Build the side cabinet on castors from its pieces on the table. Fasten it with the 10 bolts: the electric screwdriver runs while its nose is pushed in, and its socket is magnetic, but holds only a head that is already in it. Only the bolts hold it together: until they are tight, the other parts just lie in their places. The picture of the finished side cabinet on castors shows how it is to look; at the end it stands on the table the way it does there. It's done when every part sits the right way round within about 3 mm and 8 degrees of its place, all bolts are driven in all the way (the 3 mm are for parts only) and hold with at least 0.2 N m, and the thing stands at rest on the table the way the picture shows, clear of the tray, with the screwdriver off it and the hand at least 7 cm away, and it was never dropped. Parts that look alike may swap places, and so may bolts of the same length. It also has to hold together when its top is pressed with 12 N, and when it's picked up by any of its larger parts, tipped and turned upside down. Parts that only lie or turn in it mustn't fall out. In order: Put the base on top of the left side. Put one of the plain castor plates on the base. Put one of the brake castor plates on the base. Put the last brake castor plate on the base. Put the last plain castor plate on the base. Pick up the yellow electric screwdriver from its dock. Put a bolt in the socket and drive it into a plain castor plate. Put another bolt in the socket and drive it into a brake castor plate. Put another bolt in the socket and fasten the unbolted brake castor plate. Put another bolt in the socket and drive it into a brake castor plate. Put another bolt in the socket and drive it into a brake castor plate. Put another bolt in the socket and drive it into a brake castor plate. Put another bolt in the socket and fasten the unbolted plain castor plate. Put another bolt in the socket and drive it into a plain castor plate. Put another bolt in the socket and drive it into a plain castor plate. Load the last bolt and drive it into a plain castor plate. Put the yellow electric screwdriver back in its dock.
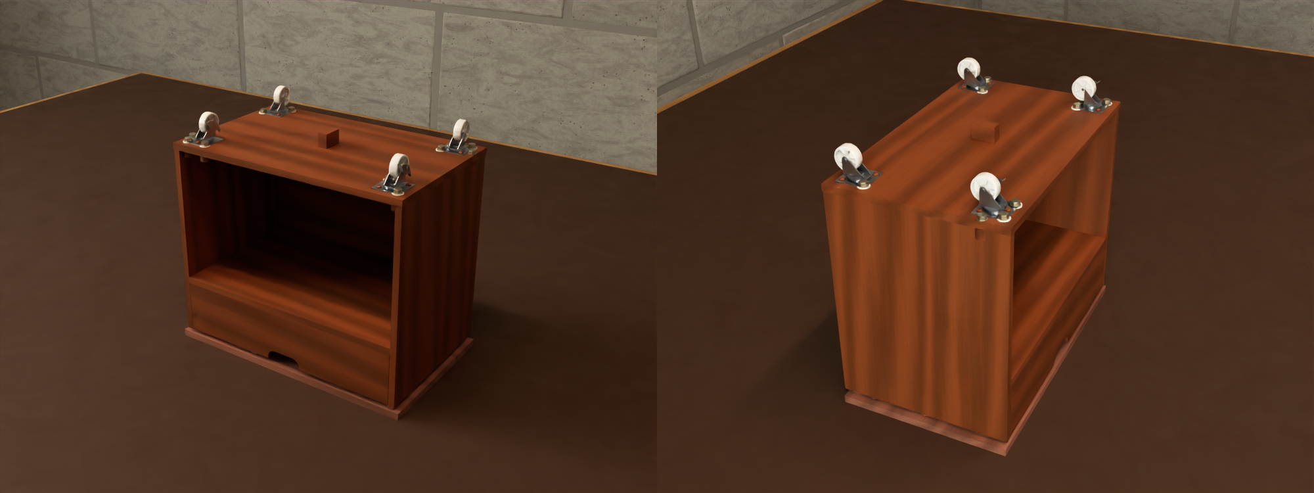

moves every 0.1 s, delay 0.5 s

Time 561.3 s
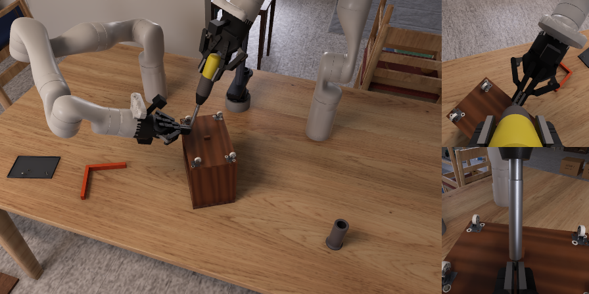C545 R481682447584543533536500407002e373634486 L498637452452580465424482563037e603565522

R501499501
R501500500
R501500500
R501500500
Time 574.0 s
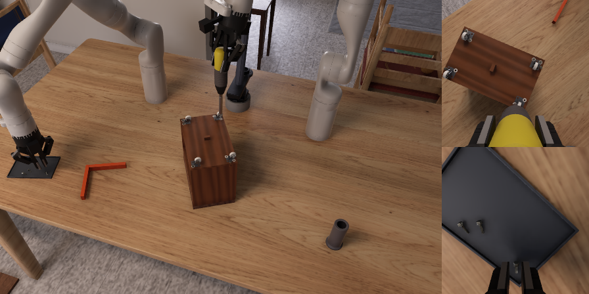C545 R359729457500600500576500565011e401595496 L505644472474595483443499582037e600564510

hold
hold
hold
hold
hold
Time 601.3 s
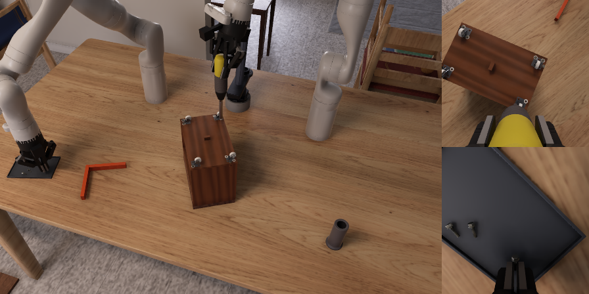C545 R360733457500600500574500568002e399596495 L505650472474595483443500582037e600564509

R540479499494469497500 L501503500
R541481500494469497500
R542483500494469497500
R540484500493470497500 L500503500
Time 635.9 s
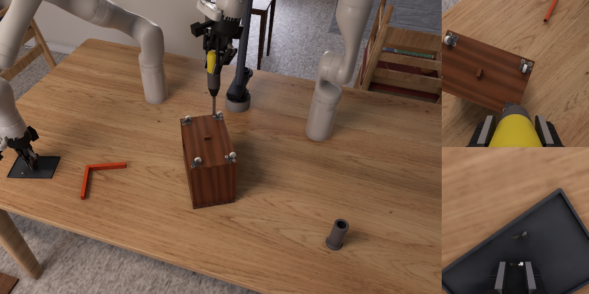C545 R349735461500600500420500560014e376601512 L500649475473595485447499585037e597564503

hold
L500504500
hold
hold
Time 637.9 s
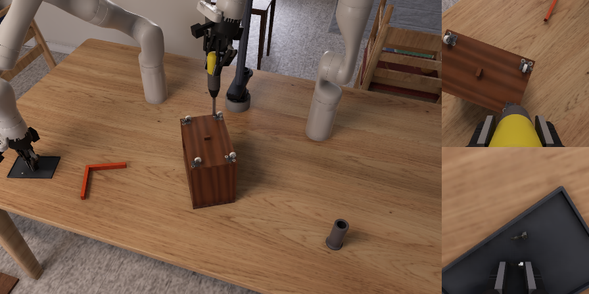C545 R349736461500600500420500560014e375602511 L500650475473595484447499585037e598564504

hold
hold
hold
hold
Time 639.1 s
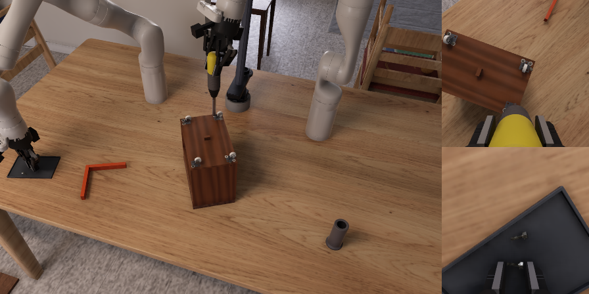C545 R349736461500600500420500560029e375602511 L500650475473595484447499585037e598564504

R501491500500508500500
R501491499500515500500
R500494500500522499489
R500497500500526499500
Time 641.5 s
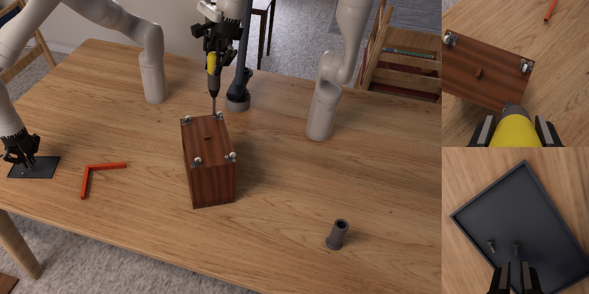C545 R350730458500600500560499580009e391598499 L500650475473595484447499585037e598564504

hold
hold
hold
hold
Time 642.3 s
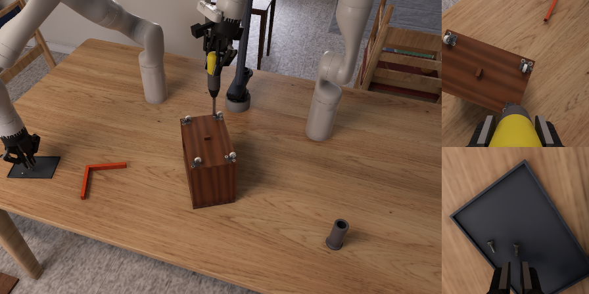C545 R349730458500600500560500580009e391598499 L500650475473595484447499585037e598564504

hold
R500503501500501500500
R500506501
R501510501500502500500
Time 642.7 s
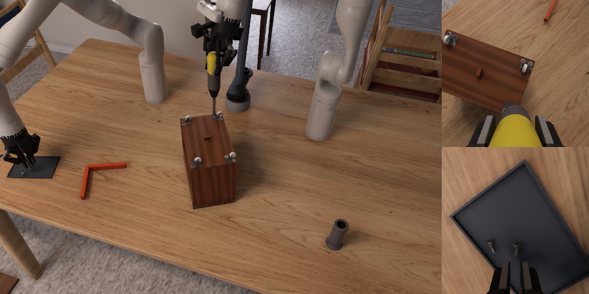C545 R349730458500600500560500580009e391598499 L500650475473595484447499585037e598564504

R501512500
R501512500500501500500
R500509500
R500506500
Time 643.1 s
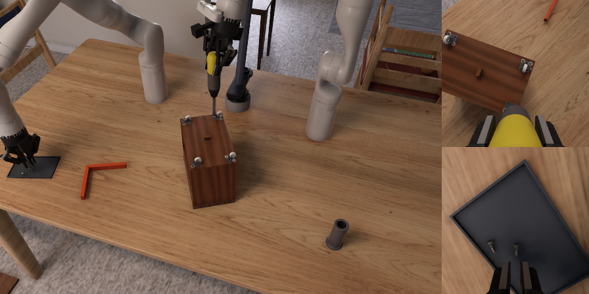C545 R349730458500600500560500580009e391598499 L500650475473595484447499585037e598564504

R500505500
R500503500
R500502500500500500495
hold
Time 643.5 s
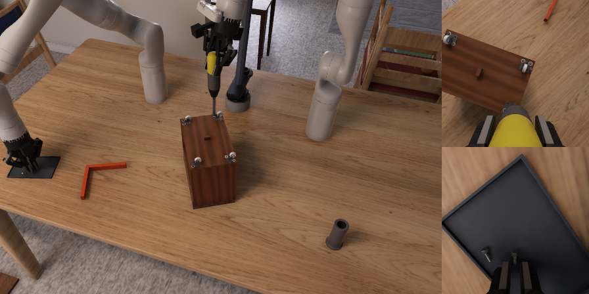C545 R350735458500600500562500579009e390600497 L500650475473595485447499585037e598564504

hold
R500502500500500500494
R500499500
hold
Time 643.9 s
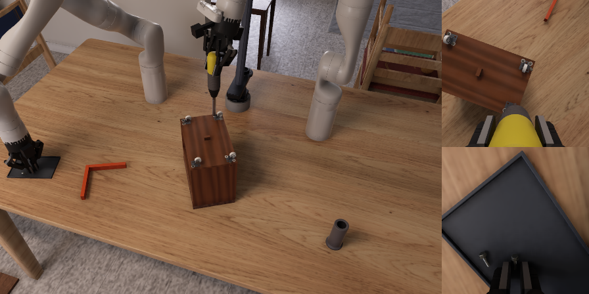C545 R350736458500600500562500579009e390601497 L500650475473595484447499585037e598564504

hold
R500502500
hold
hold
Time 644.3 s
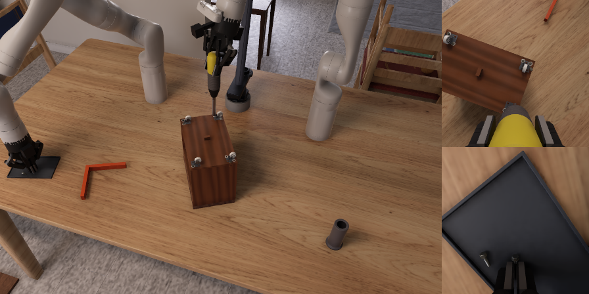C545 R350736458500600500562500579002e390601497 L500650475473595484447499585037e598564504

hold
hold
hold
hold
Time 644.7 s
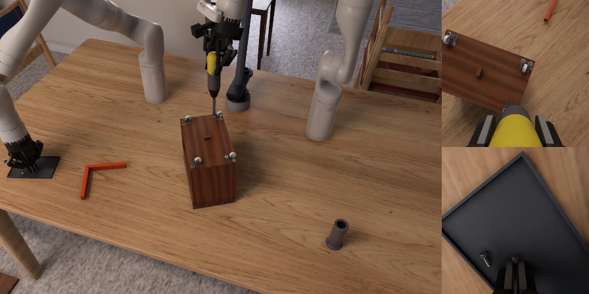C545 R350736458500600500562500579002e390601497 L500650475473595484447499585037e598564504

hold
hold
hold
hold
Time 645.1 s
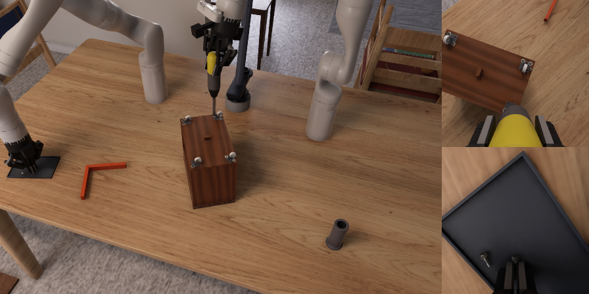C545 R350736458500600500562500579002e390601497 L500650475473595484447499585037e598564504

hold
hold
hold
hold
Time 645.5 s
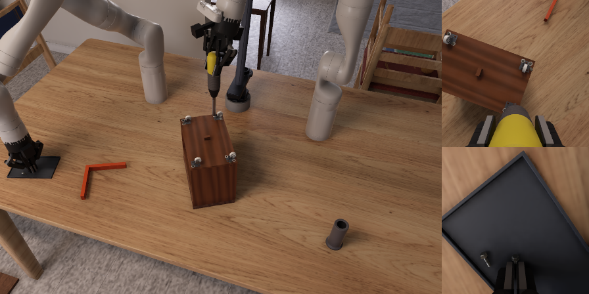C545 R350736458500600500562500579002e390601497 L500650475473595484447499585037e598564504

hold
hold
hold
hold
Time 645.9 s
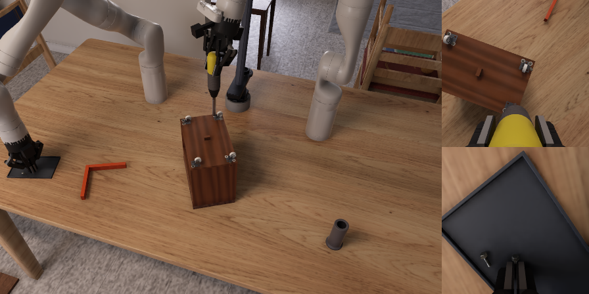C545 R350736458500600500562500579002e390601497 L500650475473595484447499585037e598564504

hold
hold
hold
hold
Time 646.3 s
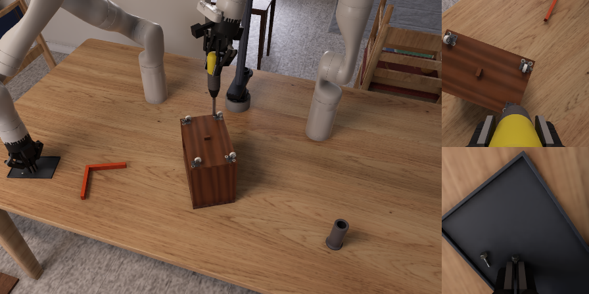C545 R350736458500600500562500579002e390601497 L500650475473595484447499585037e598564504

hold
hold
hold
hold
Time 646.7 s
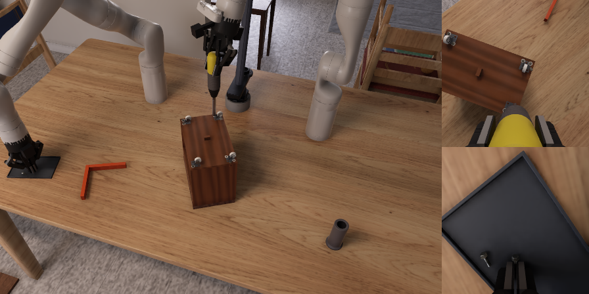C545 R350736458500600500562500579002e390601497 L500650475473595484447499585037e598564504

hold
hold
hold
hold
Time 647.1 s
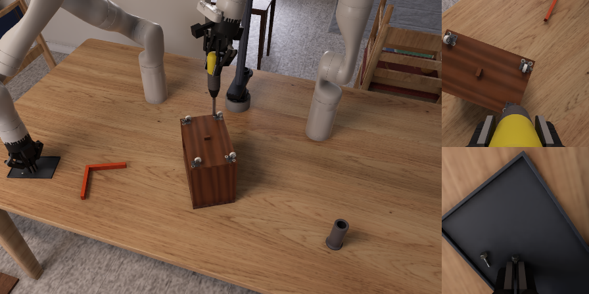C545 R350736458500600500562500579002e390601497 L500650475473595484447499585037e598564504

hold
hold
hold
hold
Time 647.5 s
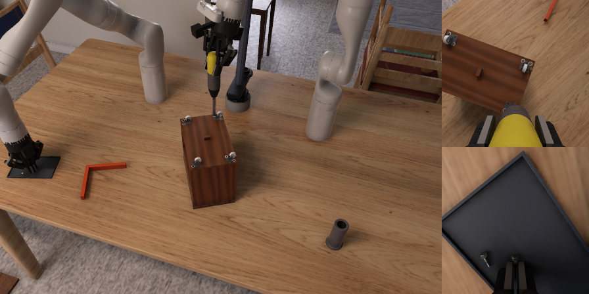C545 R350736458500600500562500579002e390601497 L500650475473595484447499585037e598564504

hold
hold
hold
hold
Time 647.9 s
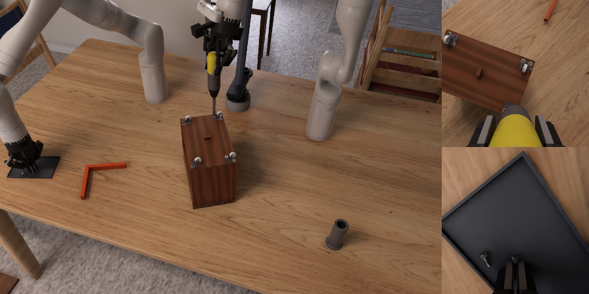C545 R350736458500600500562500579002e390601497 L500650475473595484447499585037e598564504

R500501501
R500497501
R501491501500499500500 L501503500
R502481500500496500500
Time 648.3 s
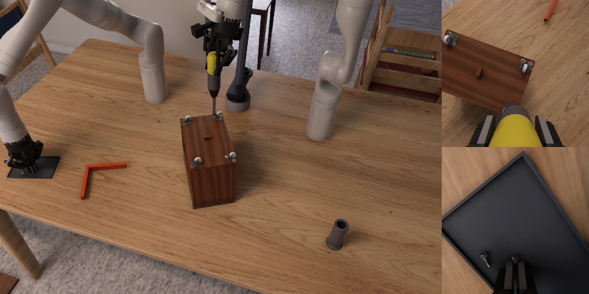C545 R350736458500600500562500579002e390601497 L500650475473595484447499585037e598564504

R505473500501491498500
R511466500501483496500 L501503500
R516462501501475495500e501484520
R521460500501471494500
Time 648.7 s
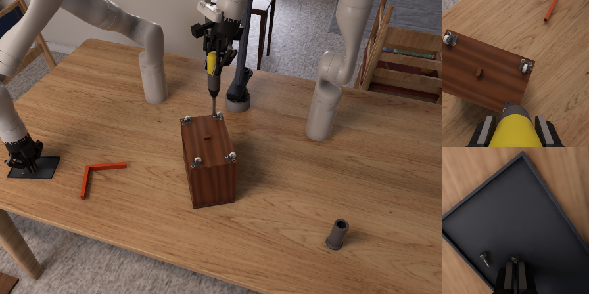C545 R350736458500600500562500579002e390601497 L500650475473595484447499585037e598564504

R524459500500470493500 L500503500
R526461499500469492500
R527462499499469492500
R531464500498469492500
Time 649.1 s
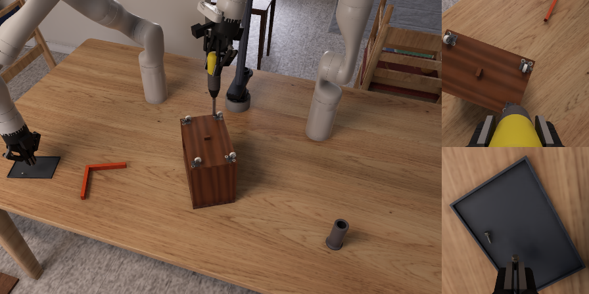C545 R352725458503600501550498587002e392595502 L500650475473595484447499585037e598564504

R532463500497469492500
R534465500497469491500 L500503500
R535466501497470491500
R536469501496470491500 L500504500
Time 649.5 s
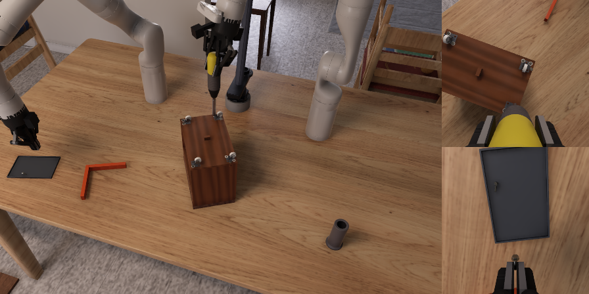C545 R362708458511599504507495600002e394588510 L500650475473595485447499585037e598564504

R536470500495470491500
R536473500494470490500
R537474499493471490500
R539476500493471490500e499498506
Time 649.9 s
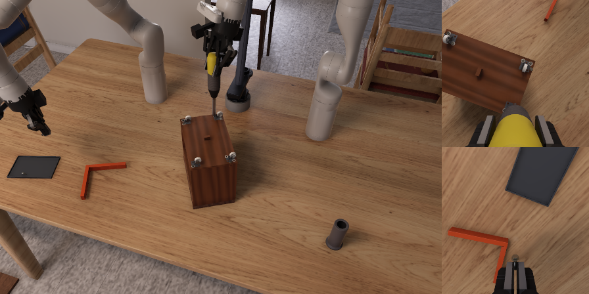C545 R374694458518598507466500594002e396584516 L500650475473595484447499585037e598564504

R541477500493471490500
R542478500492471489500
R544481500491471489500 L501504500
R545483500490472489500
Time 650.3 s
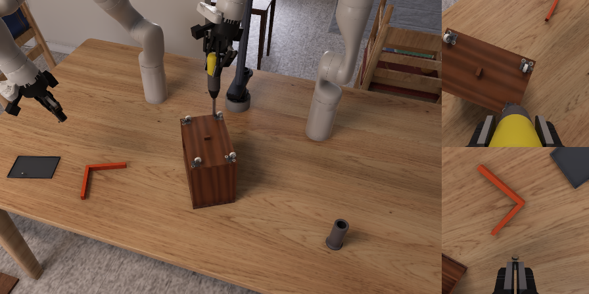C545 R391679459528596511425515564002e399580520 L500651475473595484446499584037e597564503

R547485500490472488500
R546489499489473488500
R546494499488473488500
R546497499488474488500
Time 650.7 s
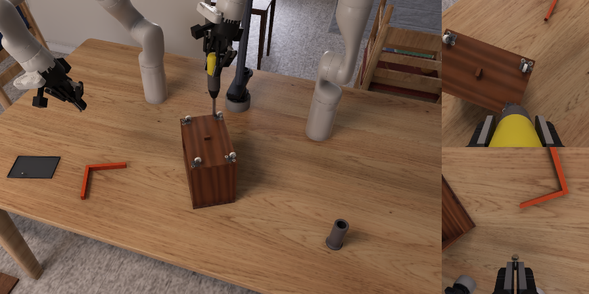C545 R409668459536592514408532524002e400579523 L500651475473595484447499585037e597564503

R547499501487474488500
R547502501486474488500e493506495
R547506502486475488500
R546510501485476487500
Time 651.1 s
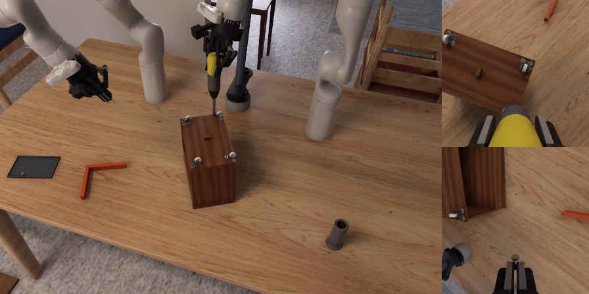C545 R429662460544588517414547479002e401578523 L500651475473595484447499585037e598564504

R545513501484476487500
R543516501484476487500
R541519500484476487500
R539523500483477487500
